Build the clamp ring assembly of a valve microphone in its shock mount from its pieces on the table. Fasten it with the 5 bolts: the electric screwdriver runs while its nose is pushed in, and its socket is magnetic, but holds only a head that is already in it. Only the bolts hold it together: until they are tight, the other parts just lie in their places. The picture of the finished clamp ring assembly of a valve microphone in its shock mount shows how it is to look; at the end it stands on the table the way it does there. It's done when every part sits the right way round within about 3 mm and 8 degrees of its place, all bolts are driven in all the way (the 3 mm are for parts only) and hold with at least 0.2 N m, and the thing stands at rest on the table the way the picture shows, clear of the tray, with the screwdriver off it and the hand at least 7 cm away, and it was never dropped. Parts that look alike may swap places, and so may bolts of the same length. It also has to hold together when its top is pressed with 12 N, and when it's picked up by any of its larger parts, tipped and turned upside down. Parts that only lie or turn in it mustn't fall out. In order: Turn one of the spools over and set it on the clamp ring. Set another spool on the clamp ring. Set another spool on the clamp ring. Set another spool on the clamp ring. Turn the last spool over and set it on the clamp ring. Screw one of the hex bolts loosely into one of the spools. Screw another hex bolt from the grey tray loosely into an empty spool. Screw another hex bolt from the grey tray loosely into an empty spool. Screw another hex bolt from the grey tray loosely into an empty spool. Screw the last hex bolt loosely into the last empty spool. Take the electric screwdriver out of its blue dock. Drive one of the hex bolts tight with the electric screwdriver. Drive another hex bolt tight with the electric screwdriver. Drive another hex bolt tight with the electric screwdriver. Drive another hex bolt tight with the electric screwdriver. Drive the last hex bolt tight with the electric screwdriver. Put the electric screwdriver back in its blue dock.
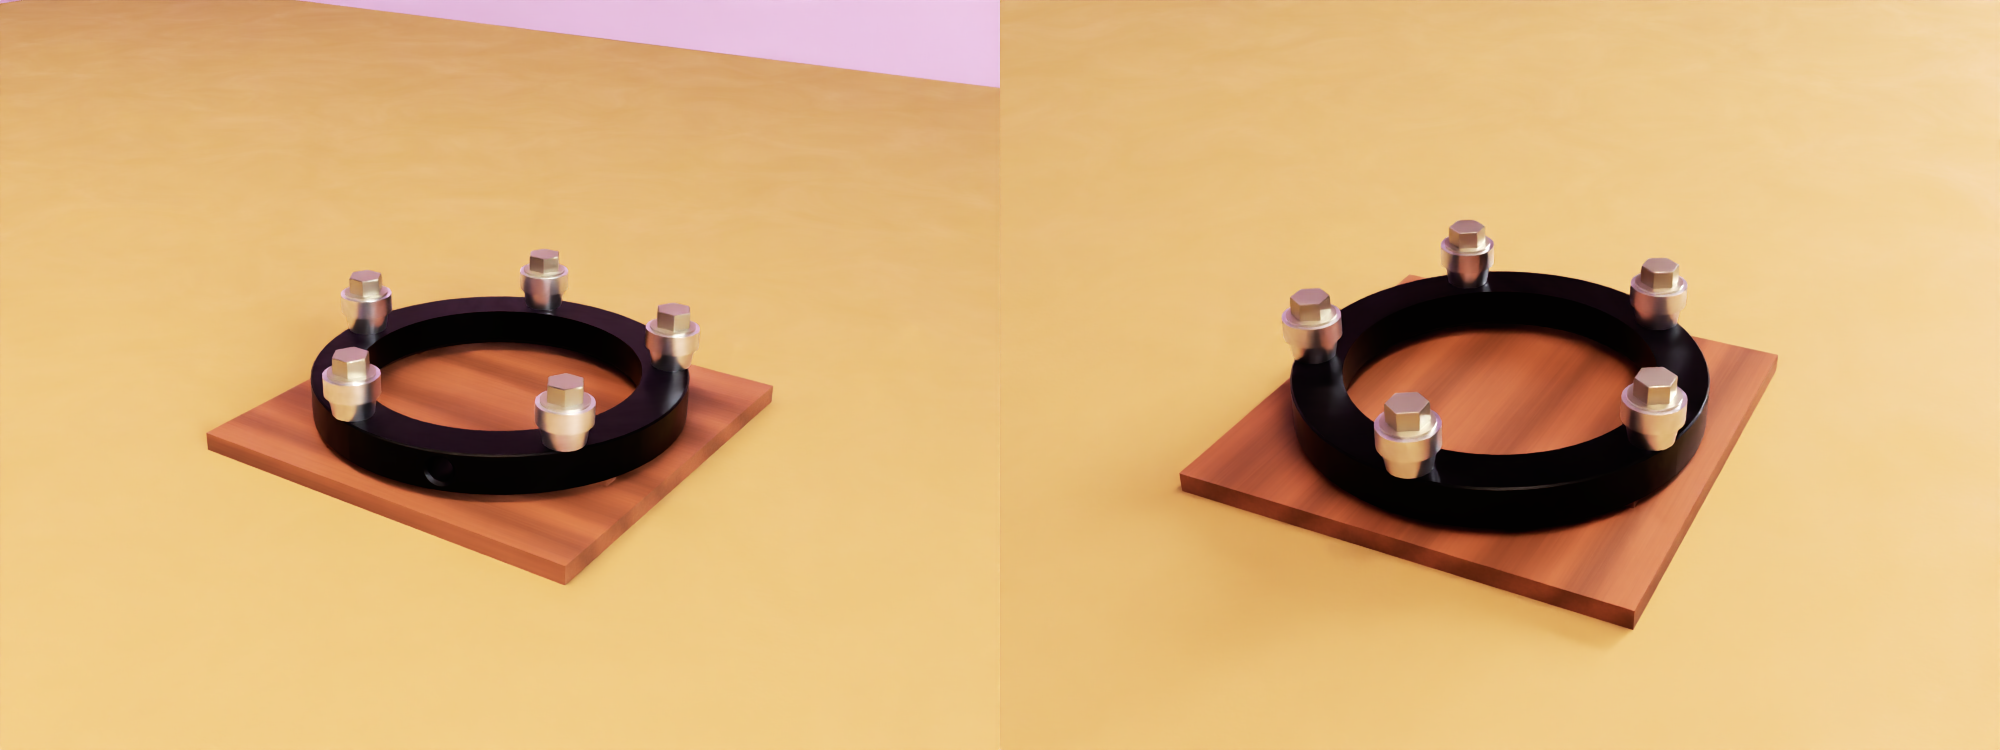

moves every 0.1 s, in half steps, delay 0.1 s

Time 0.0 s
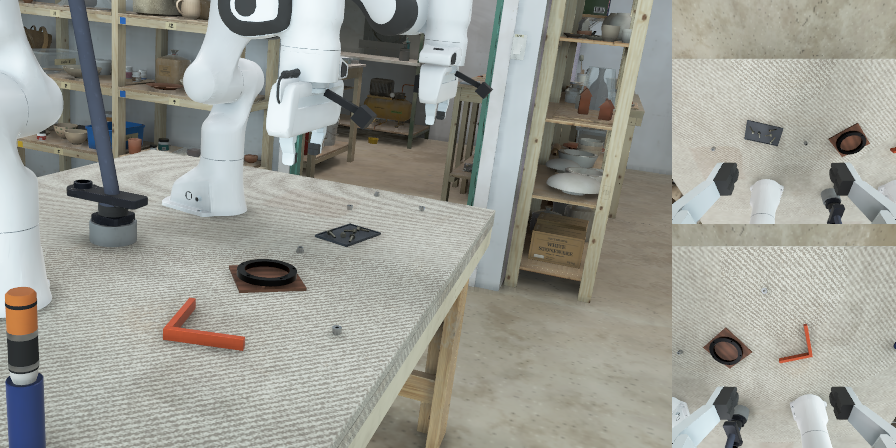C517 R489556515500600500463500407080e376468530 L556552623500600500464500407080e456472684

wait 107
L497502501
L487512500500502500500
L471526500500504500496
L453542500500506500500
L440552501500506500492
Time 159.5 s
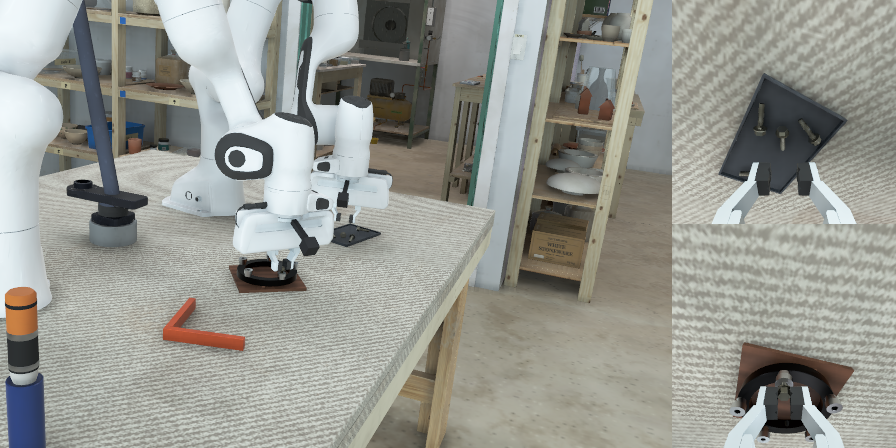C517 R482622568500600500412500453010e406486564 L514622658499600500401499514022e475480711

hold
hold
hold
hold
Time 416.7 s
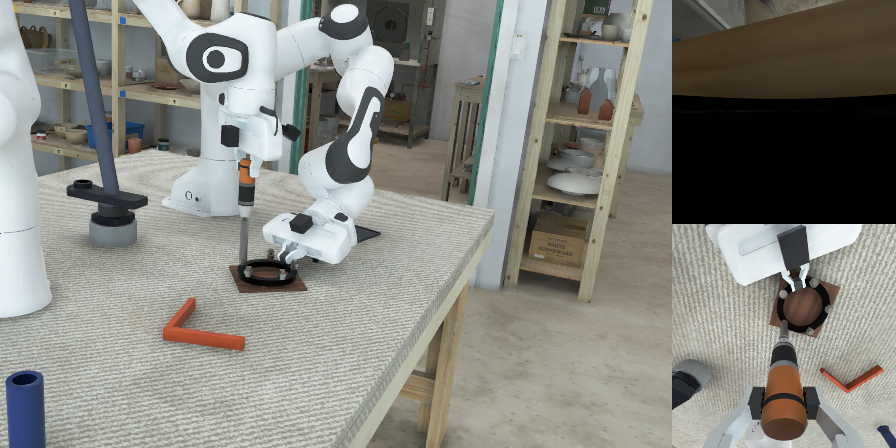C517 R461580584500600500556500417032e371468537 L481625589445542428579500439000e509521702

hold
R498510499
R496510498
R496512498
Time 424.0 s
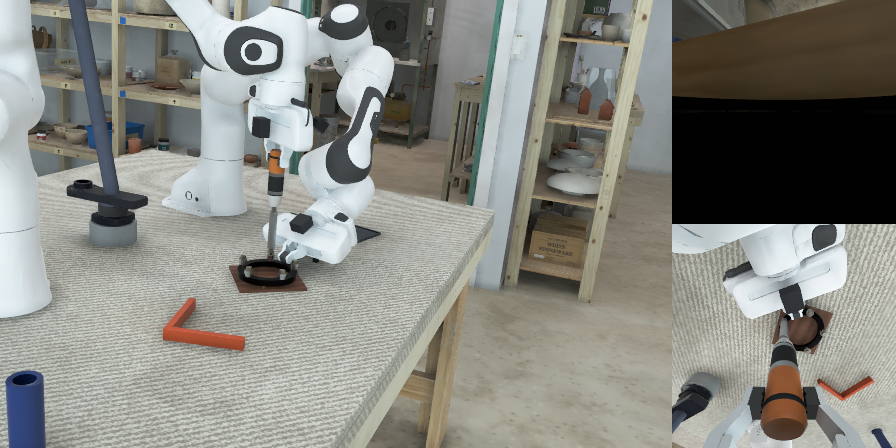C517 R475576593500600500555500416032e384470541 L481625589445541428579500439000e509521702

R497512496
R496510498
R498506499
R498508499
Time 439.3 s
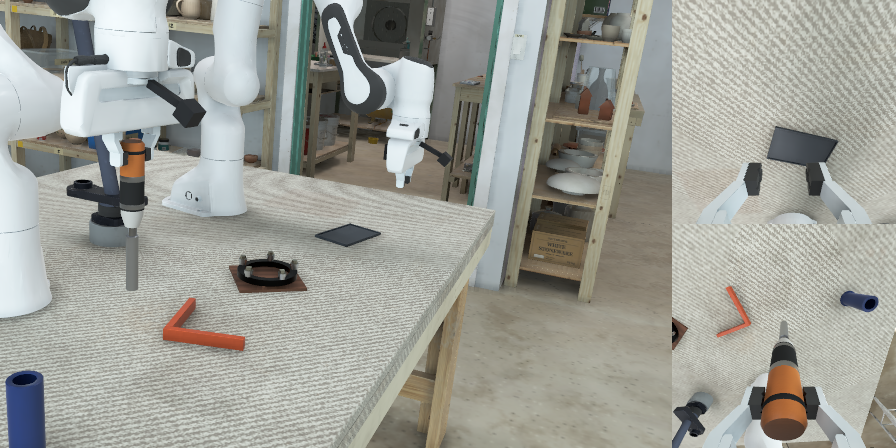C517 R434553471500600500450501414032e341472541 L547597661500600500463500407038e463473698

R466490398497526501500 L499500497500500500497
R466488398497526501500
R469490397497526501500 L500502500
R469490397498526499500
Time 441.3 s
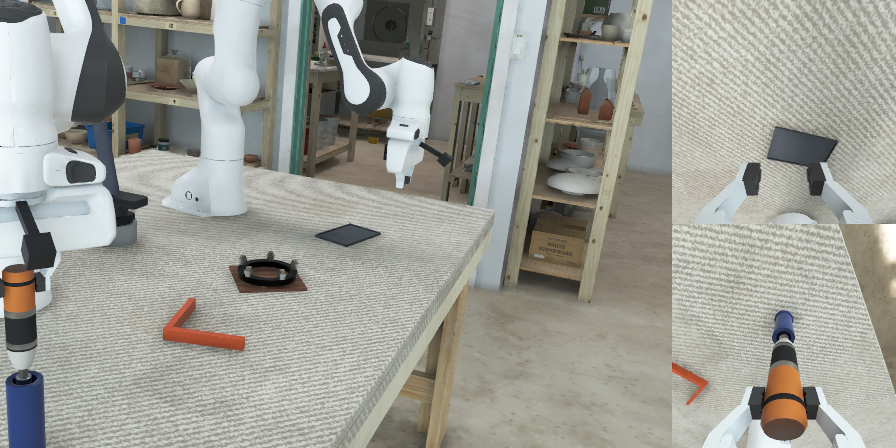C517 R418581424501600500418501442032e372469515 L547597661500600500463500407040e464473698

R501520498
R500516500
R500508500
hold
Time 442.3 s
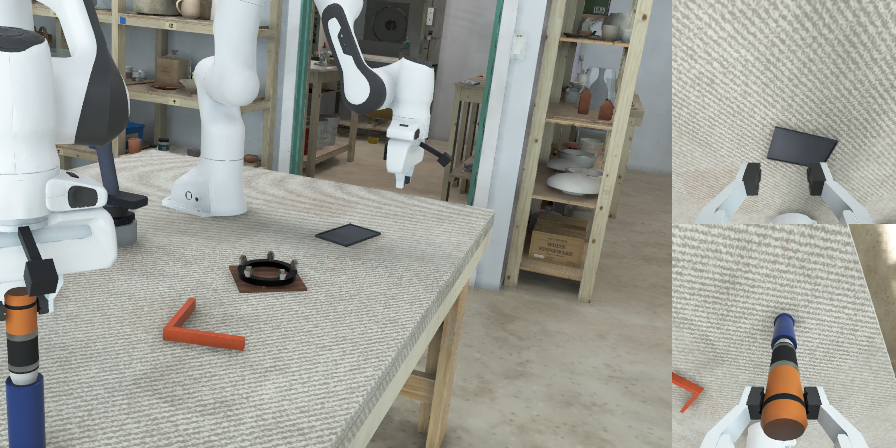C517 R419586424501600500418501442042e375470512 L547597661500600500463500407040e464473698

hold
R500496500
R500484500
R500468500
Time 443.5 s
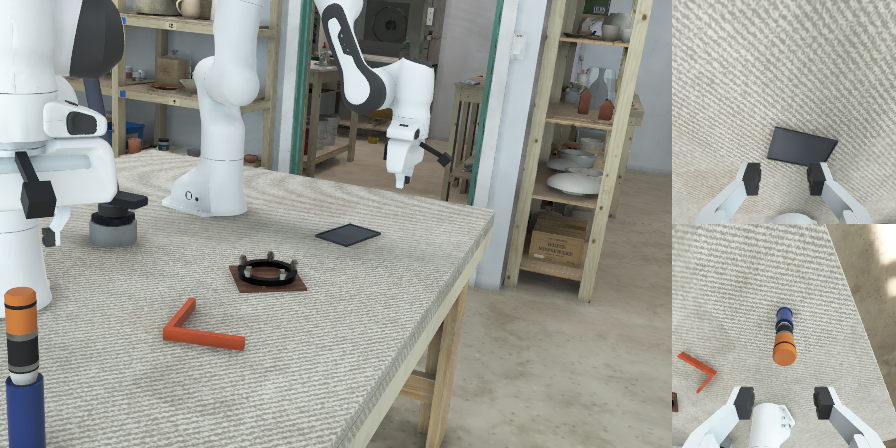C517 R419567425501600500419501442052e366468520 L547597661500600500463500407040e464473698

hold
hold
hold
hold
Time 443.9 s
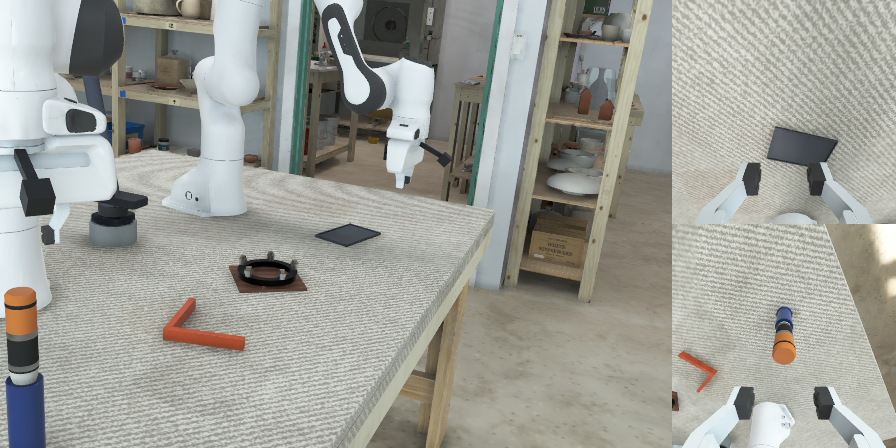C517 R419567424501600500418501442052e366468521 L547597661500600500463500407040e464473698

hold
hold
hold
hold
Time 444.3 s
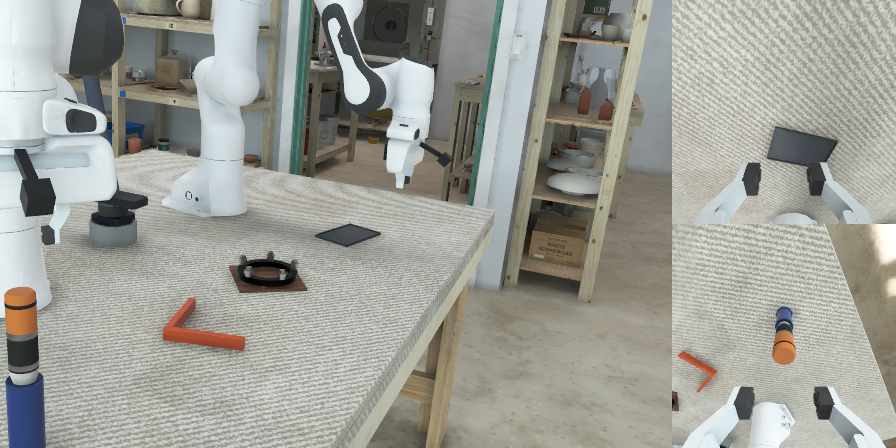C517 R419567424501600500418501442052e366468521 L547597661500600500463500407040e464473698

done
